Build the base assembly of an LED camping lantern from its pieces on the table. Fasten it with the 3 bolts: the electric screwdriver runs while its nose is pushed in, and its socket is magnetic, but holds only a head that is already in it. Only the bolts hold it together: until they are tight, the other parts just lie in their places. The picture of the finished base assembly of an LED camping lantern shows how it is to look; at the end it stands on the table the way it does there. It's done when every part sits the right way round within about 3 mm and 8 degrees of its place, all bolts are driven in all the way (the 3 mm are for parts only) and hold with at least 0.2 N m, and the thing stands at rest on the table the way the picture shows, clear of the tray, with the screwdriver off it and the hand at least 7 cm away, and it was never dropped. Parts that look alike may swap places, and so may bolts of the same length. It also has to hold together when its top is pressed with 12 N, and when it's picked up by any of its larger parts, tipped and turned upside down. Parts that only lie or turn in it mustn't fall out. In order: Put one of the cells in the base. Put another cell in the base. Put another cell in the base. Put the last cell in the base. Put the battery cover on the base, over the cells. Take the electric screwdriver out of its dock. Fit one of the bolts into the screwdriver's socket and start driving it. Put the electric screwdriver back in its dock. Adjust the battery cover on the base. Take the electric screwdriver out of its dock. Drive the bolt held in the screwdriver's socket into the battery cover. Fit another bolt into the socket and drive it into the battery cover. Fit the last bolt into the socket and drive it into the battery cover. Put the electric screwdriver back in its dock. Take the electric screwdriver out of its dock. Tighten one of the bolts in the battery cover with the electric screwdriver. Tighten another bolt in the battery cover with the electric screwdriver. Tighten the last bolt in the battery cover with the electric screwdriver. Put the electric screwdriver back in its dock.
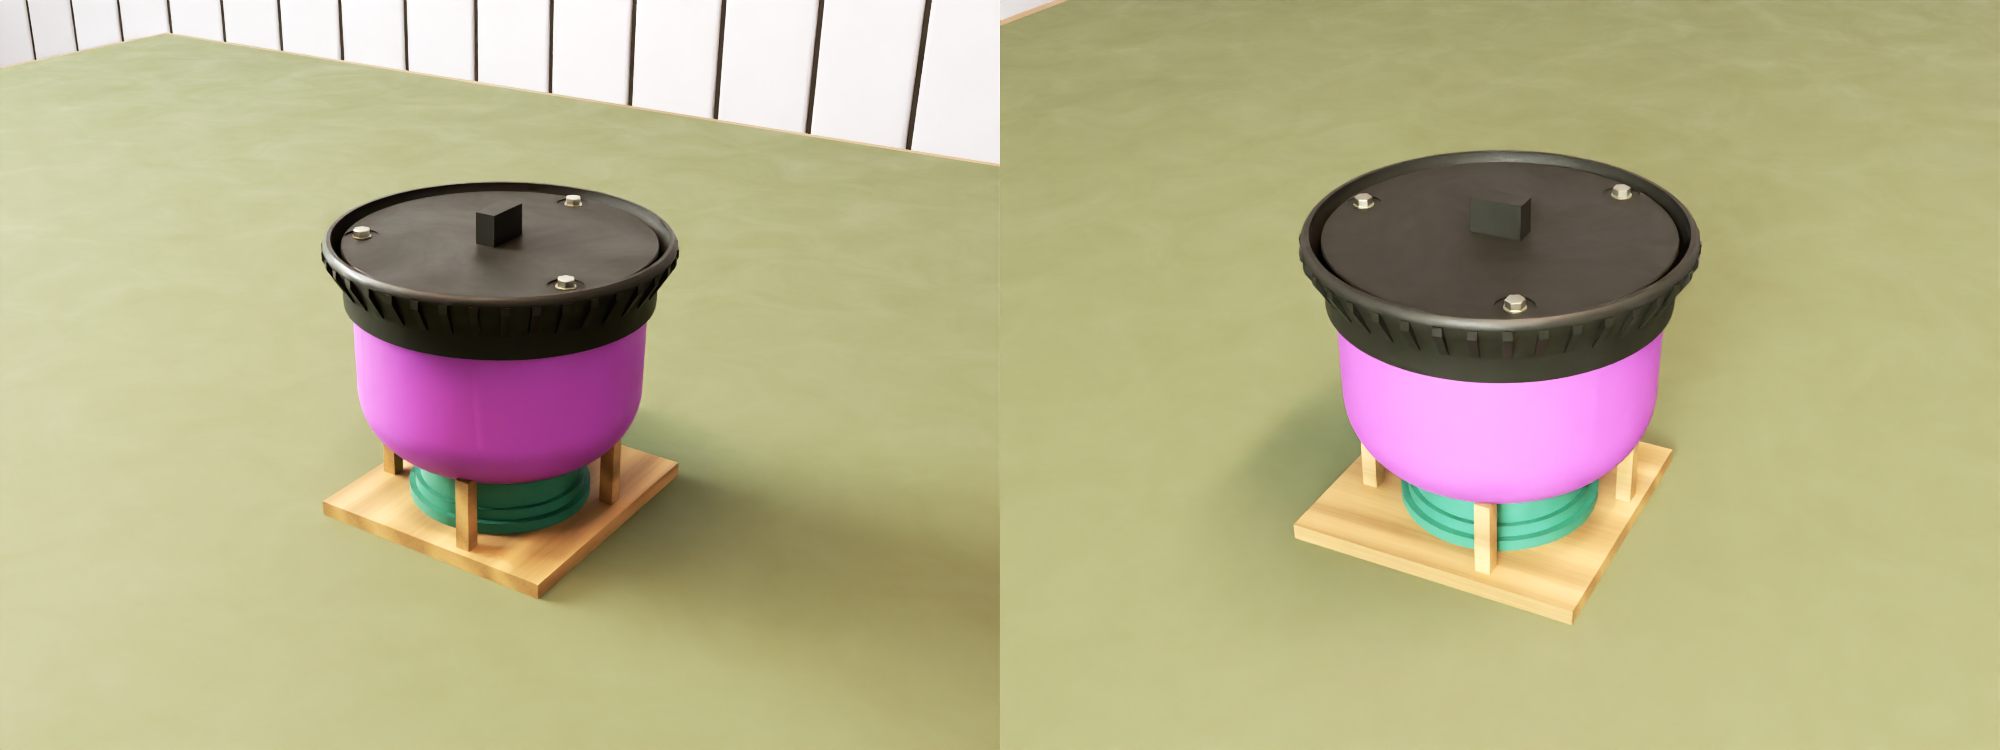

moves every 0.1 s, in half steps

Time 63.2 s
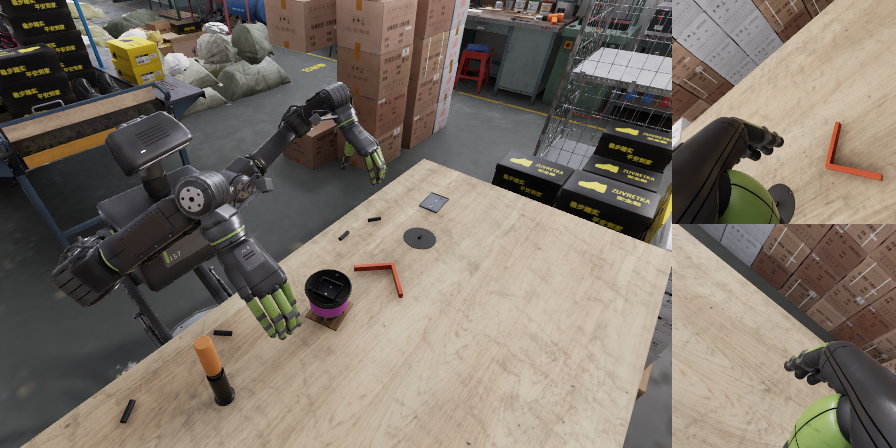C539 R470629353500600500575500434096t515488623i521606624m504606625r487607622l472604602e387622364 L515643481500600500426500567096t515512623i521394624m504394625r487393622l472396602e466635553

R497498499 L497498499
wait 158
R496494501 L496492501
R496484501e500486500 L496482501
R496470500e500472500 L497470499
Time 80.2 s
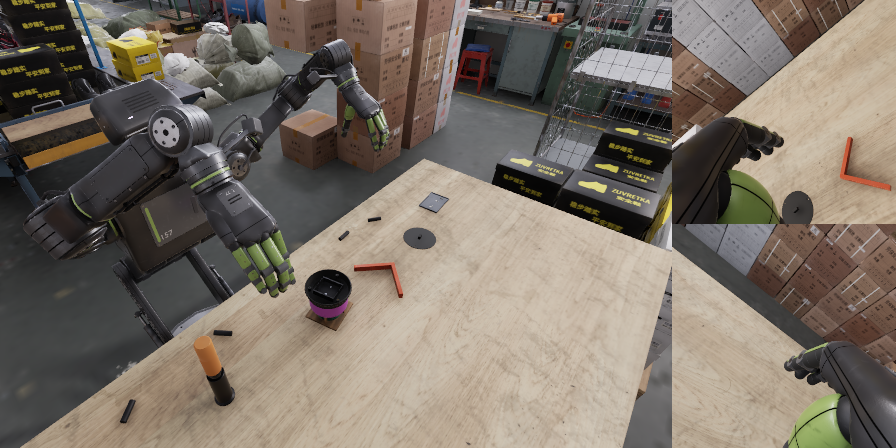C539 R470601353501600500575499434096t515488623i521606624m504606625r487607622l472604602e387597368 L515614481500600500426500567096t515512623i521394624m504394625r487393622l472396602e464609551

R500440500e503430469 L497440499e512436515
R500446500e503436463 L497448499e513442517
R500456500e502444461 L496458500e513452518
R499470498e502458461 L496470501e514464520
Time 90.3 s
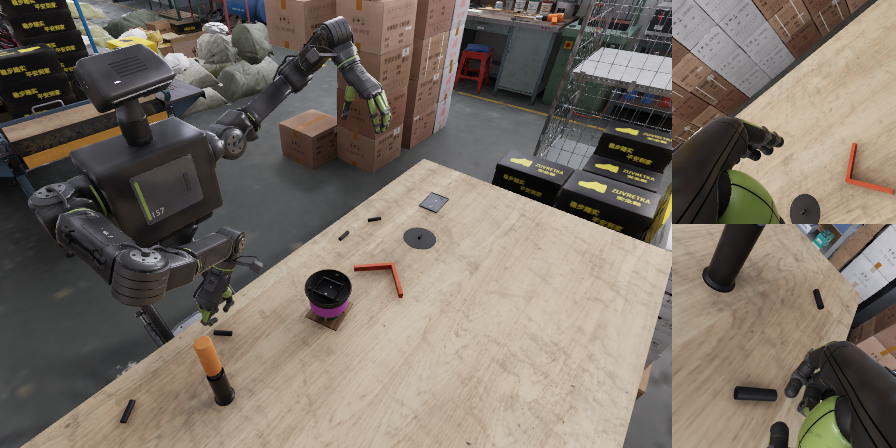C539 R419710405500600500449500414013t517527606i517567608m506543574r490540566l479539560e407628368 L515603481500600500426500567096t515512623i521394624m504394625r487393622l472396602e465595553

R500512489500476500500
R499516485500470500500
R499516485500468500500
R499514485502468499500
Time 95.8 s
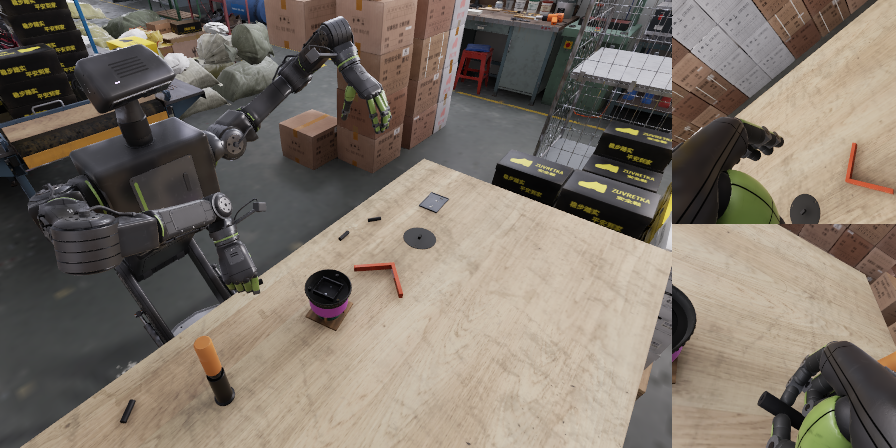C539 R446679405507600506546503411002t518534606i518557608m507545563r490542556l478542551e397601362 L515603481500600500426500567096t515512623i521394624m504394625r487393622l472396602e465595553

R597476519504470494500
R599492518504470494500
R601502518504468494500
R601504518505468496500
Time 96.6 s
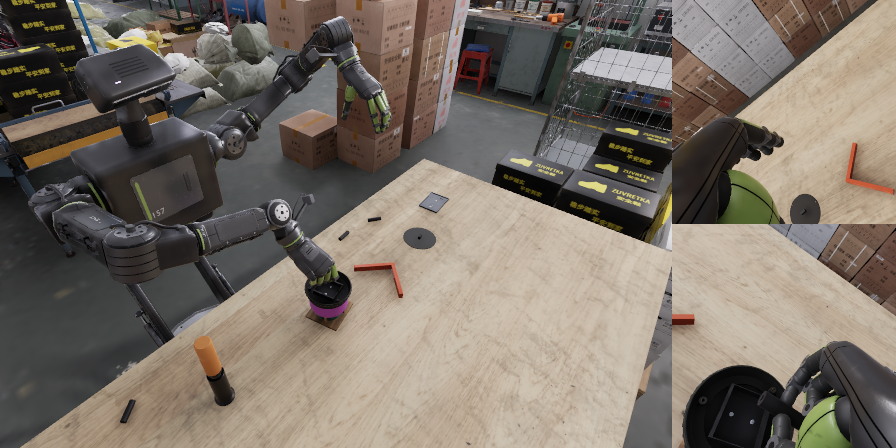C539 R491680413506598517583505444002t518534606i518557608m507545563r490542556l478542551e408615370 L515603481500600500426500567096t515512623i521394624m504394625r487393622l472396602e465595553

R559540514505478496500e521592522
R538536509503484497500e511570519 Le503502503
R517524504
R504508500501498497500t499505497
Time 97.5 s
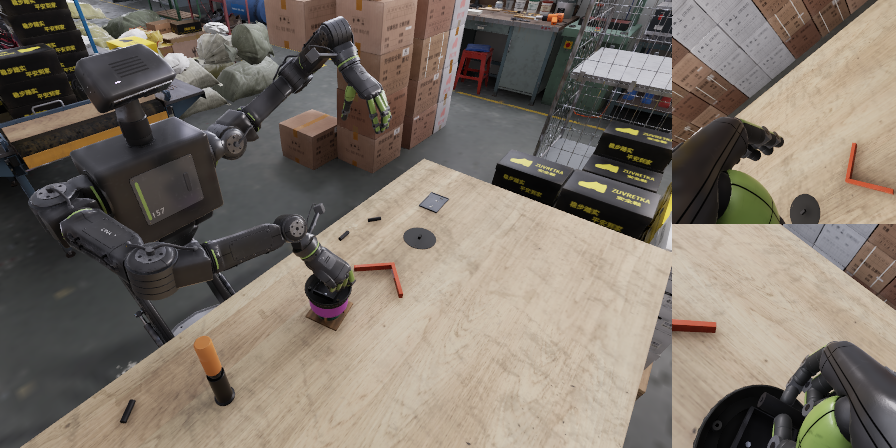C539 R499686415506598519588504453002t517534606i518557608m507545563r490542556l478542551e410629373 L515603481500600500426500567096t515512623i521394624m504394625r487393622l472396602e465595553

hold
hold
Rt501504498
hold
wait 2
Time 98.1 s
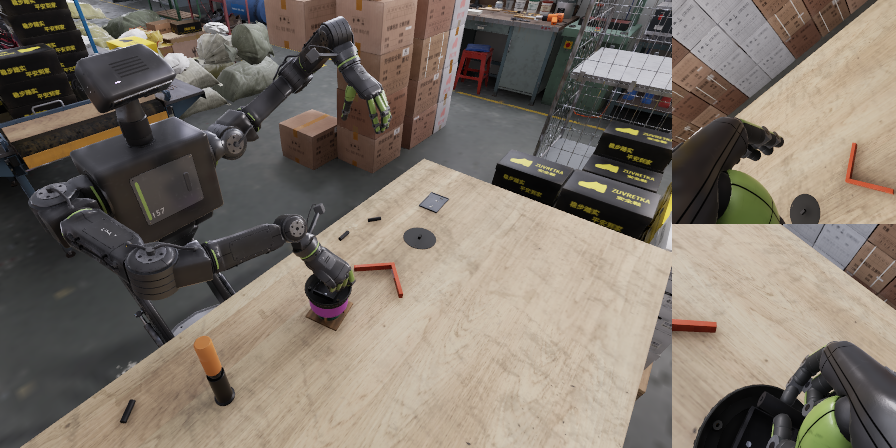C539 R499686415506598519588504453002t517534606i518557608m507545563r490542556l478542551e410629373 L515603481500600500426500567096t515512623i521394624m504394625r487393622l472396602e465595553

hold
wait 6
R494506500500502500500e501516502
R490514502500504500500
R489520500500504500500e497528503
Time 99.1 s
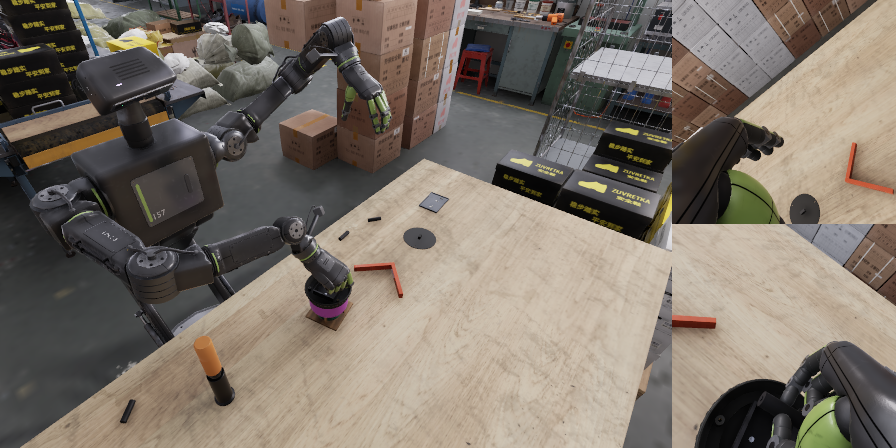C539 R498689415506598519587504451002t517534606i518557608m507545563r490542556l478542551e410632373 L515603481500600500426500567096t515512623i521394624m504394625r487393622l472396602e465596553

R491514499500504500500t500504498
R493510498
hold
hold
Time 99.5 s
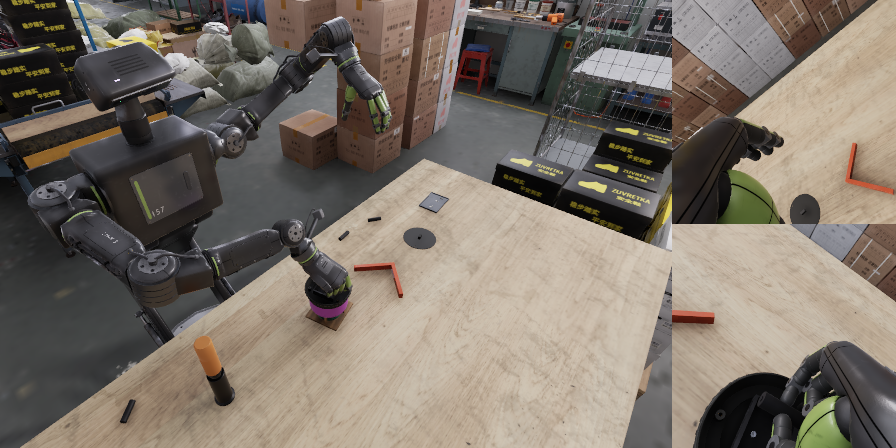C539 R497691415506598519586505450002t517534606i518557608m507545563r490542556l478542551e410635373 L515603481500600500426500567096t515512623i521394624m504394625r487393622l472396602e466595553

hold
Ri502492496
R497498499
R498504501
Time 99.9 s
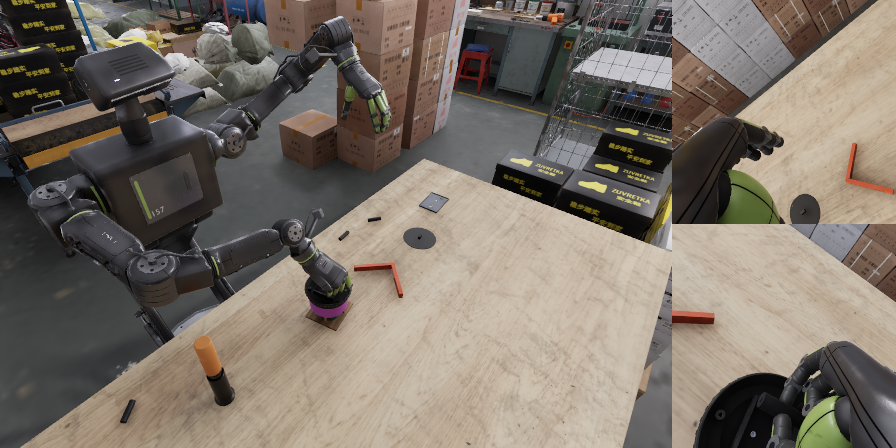C539 R497691415506598519586505450002t517534606i519557608m507545563r490542556l478542551e410635373 L515603481500600500426500567096t515512623i521394624m504394625r487393622l472396602e466595553

R496508501
R496510501
R497508499
R497506499
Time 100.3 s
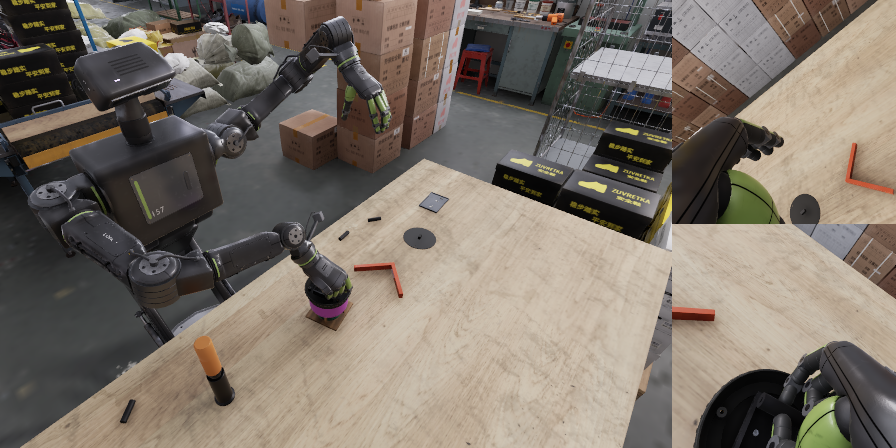C539 R497693415506598519586505450002t517534606i520557608m507545563r490542556l478542551e410636373 L515603481500600500426500567096t515512623i521394624m504394625r487393622l472396602e466595553

R495504498
R495500498498500501500
R494498496494500502500e505506507
R497498499488500507500e512512521
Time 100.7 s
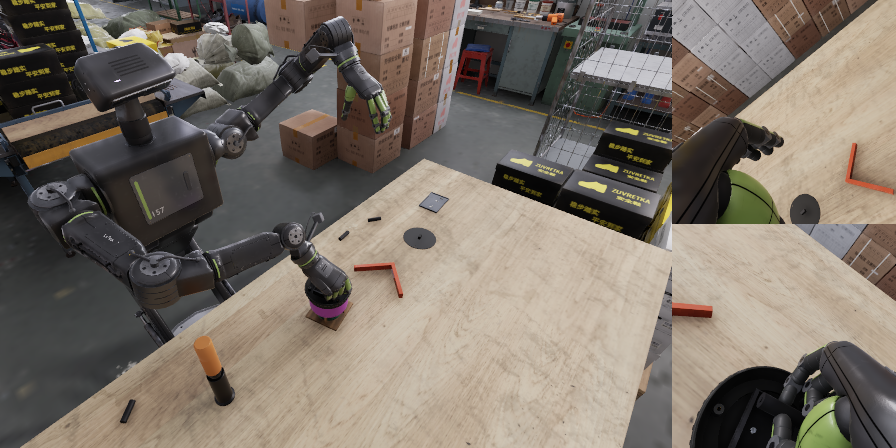C539 R497694414504599516586504450002t517534606i520557608m507545563r490542556l478542551e410636374 L515603481500600500426500567096t515512623i521394624m504394625r487393622l472396602e466595553

R498500501481500511500e519510533
R499500503478500510500
R499502503482500509500
R498502501489500506500
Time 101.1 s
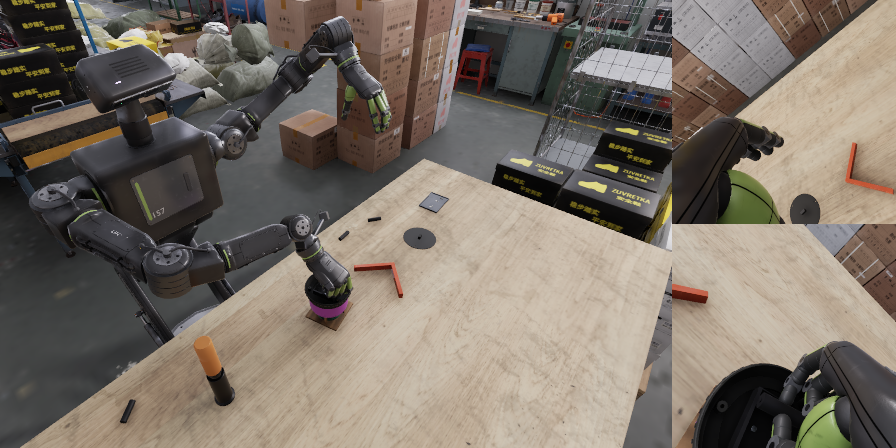C539 R497694414497600504586504449002t517534606i520557608m507545563r490542556l478542551e413637380 L515603481500600500426500567096t515512623i521394624m504394625r487393622l472396602e465595553

R498506501
R496508501498500501500i500493496
R497498499500500500500
hold
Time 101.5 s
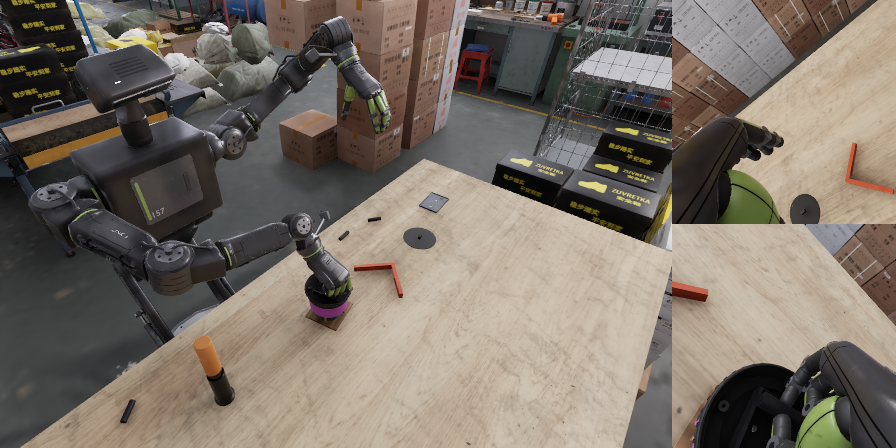C539 R497694414496600502586504449002t517534606i518557608m507545563r490542556l478542551e414636381 L515603481500600500426500567096t515512623i521394624m504394625r487393622l472396602e465595553

R497498499
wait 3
Ri501494497
Rt500502499i500497499
Rt500499500i500501500
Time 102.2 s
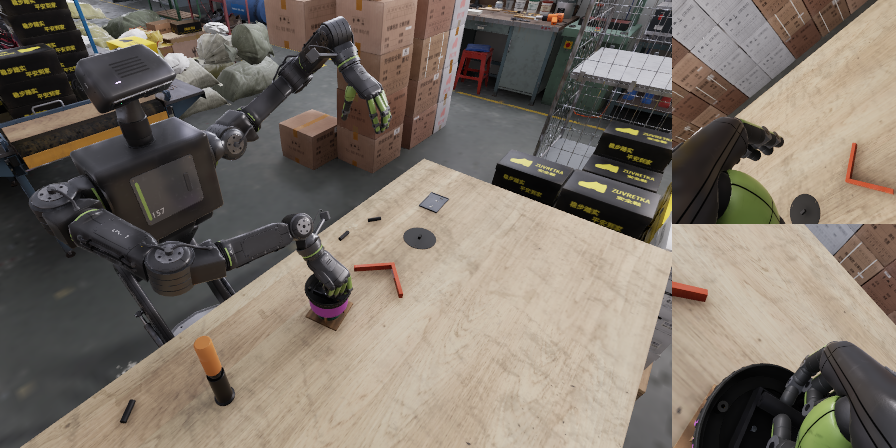C539 R497694414496600502586504449002t517534606i518557608m507545563r490542556l478542551e414636381 L515603481500600500426500567096t515512623i521394624m504394625r487393622l472396602e465595553

Rt500497500i500502500
hold
Ri500501500
Rt500498500i499503500
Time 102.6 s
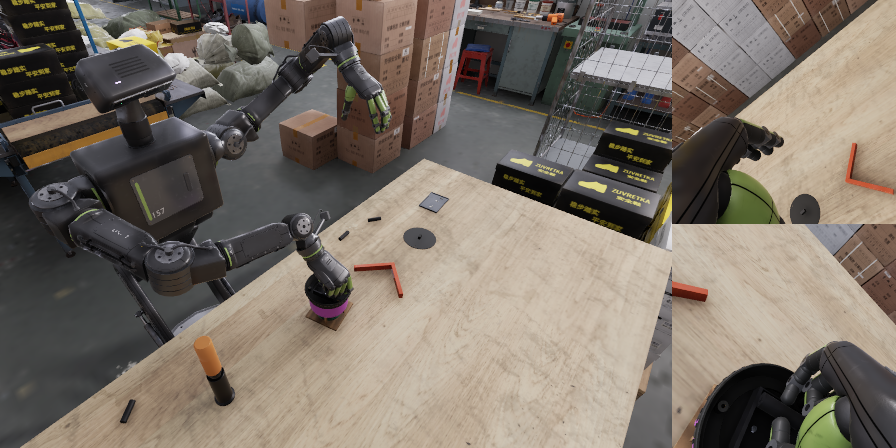C539 R497694414496600502586504449006t517531606i518559608m507545563r490542556l478542551e414636381 L515603481500600500426500567096t515512623i521394624m504394625r487393622l472396602e465595553

Rt500499500i499504500
Rt500501500i499504500
Rt500501500
Rt500499500i499504500m500500502r500499501l500499501
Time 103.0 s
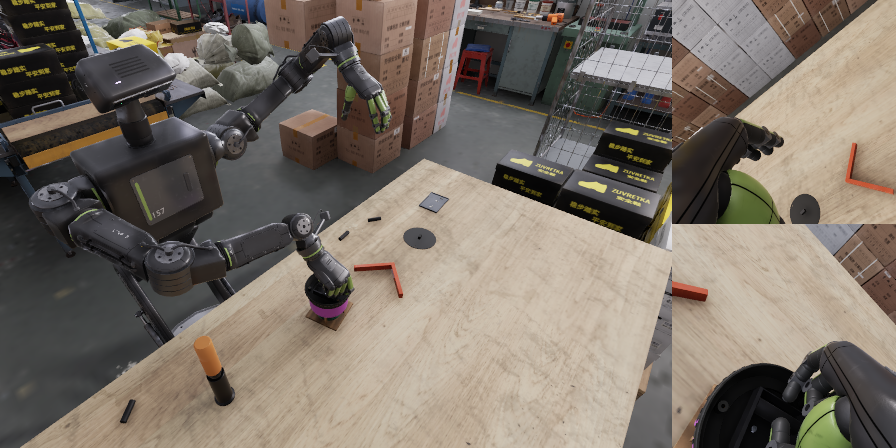C539 R497694414496600502586504449008t517531606i518563608m507545563r490542556l478542551e414636381 L515603481500600500426500567096t515512623i521394624m504394625r487393622l472396602e465595553

R496488500t500499500i500502500m500499506r501497503l500500503
R496476500t500498500i500502500r500498506l500499503
R489464500m500500506l501498506
R481458501t500497500i500502500m500500506r500500503
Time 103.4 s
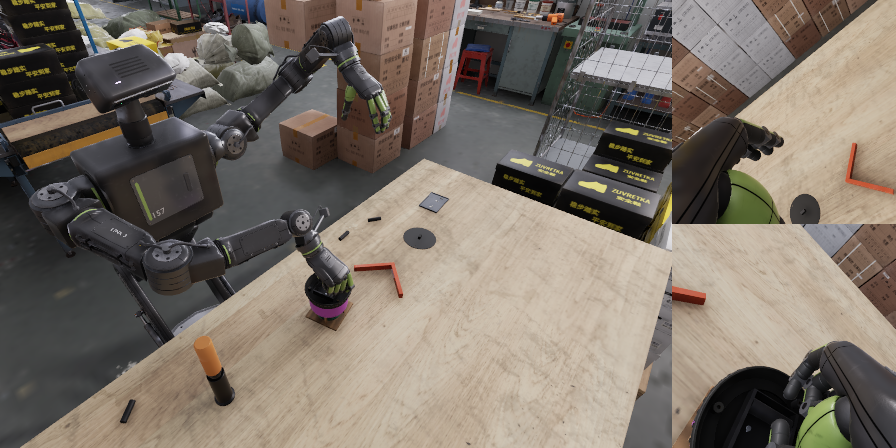C539 R496690414496600502586504449011t517529606i518565608m507544569r490540561l478540555e414634380 L515603481500600500426500567096t515512623i521394624m504394625r487393622l472396602e465595553

R478460500t500498500r500500502l500500503
R482466498r500500502l500500502
R489478498r500500502
R494490500r500500502
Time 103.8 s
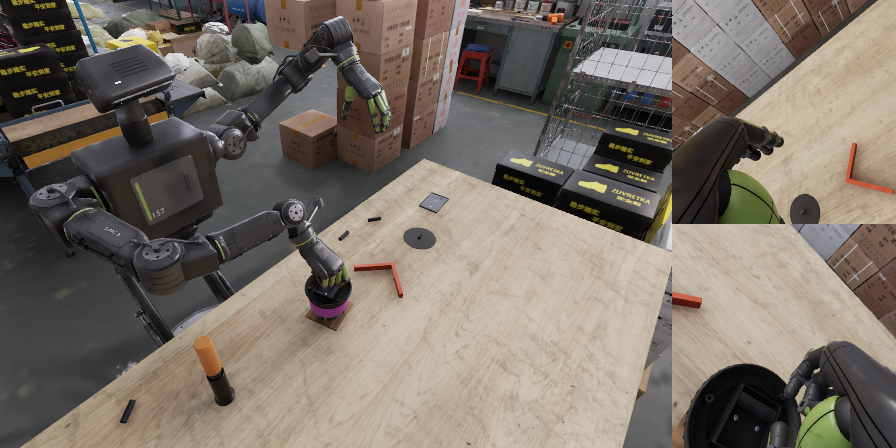C539 R493684414497600502586504449014t517527606i518567608m507544574r490540564l478539559e413630377 L515603481500600500426500567096t515512623i521394624m504394625r487393622l472396602e465595553

Rr500500502l501500501
hold
hold
hold
Rm500500501
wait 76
Li499500500m500505500r500501500
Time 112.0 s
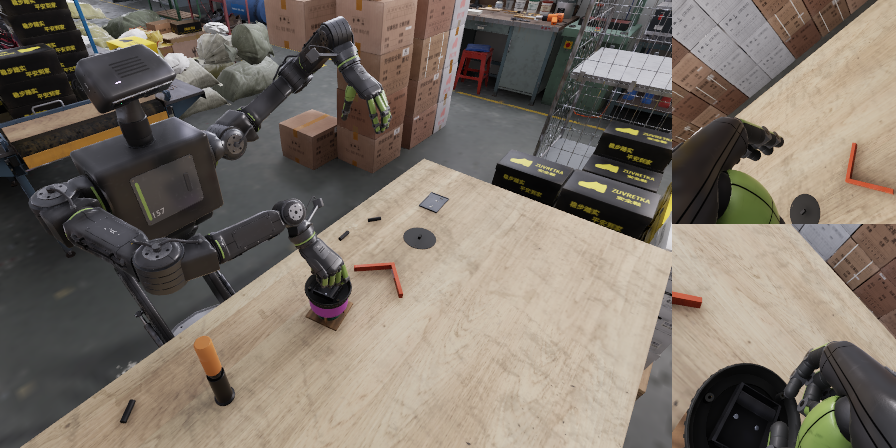C539 R493684414496600502586504449014t518527606i518567608m507544574r490540566l479539560e413630377 L515603481500600500426500567096t515512623i521394624m504394625r487393622l472396602e465595553

Li497500500m500529496r500518501l500505503
Li496500500m501553477r501547490l503533506
Li495500500m502553460r502563461l507560489
Lm502532455r502545450l507558460
